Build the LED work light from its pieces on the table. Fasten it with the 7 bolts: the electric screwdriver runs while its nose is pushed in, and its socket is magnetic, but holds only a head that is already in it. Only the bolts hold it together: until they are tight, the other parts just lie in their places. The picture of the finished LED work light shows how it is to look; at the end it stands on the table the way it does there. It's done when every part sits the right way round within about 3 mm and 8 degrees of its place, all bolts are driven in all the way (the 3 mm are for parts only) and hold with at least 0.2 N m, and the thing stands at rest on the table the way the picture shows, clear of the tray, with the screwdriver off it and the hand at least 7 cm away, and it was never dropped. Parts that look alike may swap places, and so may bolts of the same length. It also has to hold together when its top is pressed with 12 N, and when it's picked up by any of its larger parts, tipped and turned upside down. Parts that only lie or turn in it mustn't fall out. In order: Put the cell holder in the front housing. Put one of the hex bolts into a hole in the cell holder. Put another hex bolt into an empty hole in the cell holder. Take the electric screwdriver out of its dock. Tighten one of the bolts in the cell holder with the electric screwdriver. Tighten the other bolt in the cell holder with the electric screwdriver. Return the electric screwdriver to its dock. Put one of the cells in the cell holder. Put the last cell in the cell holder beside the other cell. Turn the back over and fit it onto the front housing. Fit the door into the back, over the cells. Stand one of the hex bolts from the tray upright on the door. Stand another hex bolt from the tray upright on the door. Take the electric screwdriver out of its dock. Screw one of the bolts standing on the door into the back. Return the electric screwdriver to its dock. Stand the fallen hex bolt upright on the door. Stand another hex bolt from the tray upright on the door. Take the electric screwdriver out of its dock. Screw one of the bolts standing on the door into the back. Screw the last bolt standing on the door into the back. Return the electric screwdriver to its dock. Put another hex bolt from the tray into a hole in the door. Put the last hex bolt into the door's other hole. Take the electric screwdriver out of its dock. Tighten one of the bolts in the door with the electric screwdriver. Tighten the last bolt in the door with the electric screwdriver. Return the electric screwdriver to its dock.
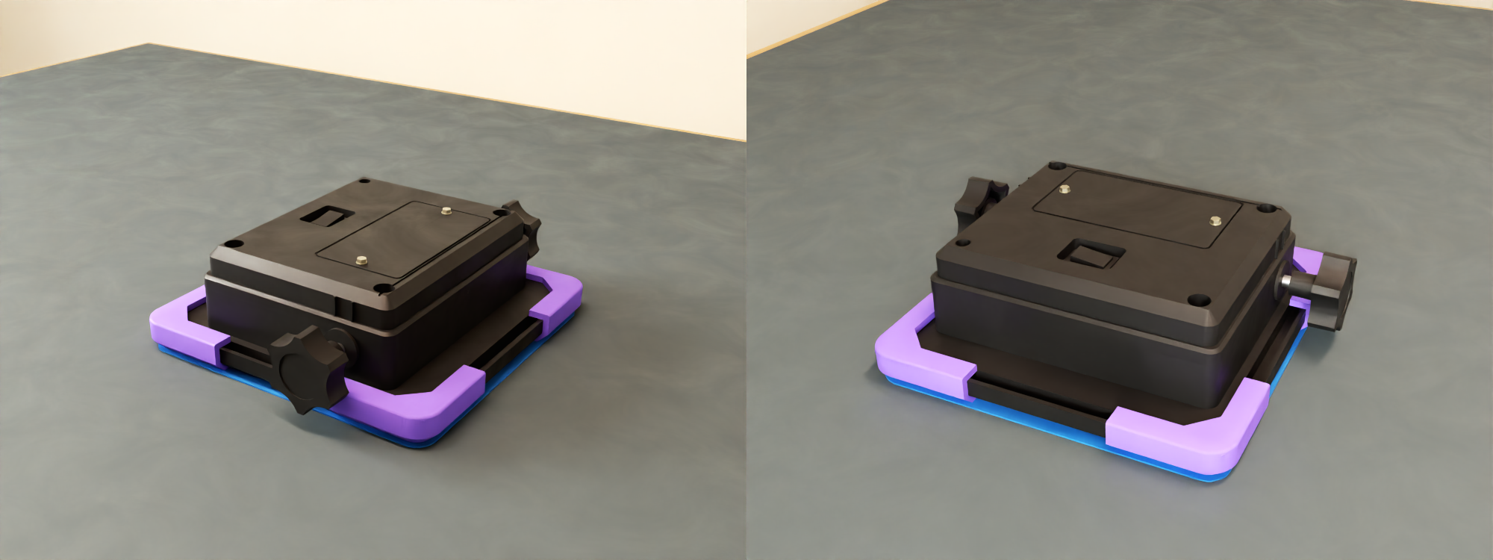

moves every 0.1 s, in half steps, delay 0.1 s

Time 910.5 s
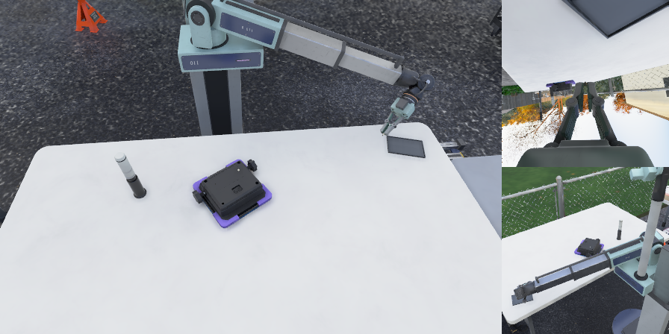C553 R631715457443558442563485424006e640677497

R375478456503520470500
R374478454503522470500
R374480454502524468500
R374482454502526468500
R373486452502528468500
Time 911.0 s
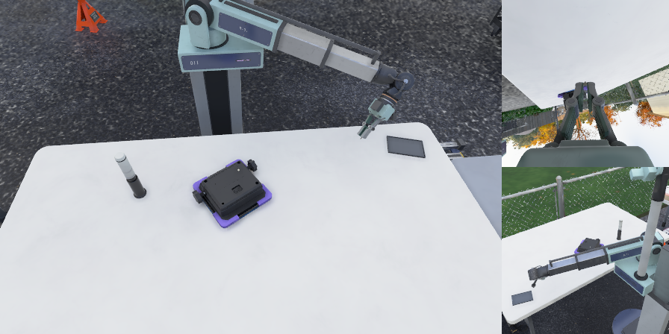C553 R602711447450573453542473413006e611666484

R373486452503530470500
R372486450503532470500
R372488450501534469500
R372488450499536470500
R371488453499536470500
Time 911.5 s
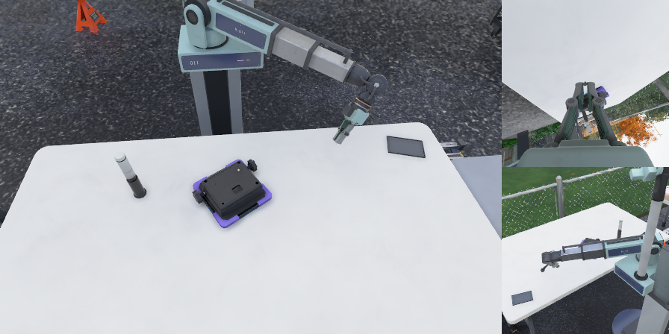C553 R578708438457583464517468407006e581658471

R371488453499538470500
R371488453499540470500
R371490453499542470500
R371494453497544470500
R371494453497544470500
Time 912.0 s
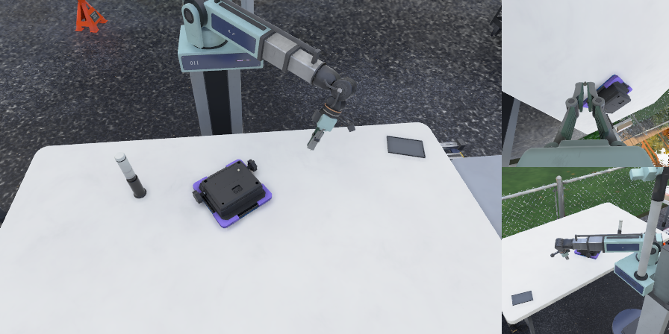C553 R551706428467591474483467407006e551651460

R373496452495546471500
R375496451495548471500
R372498450495550471500
R372500450495550471500
R372500450493550472500
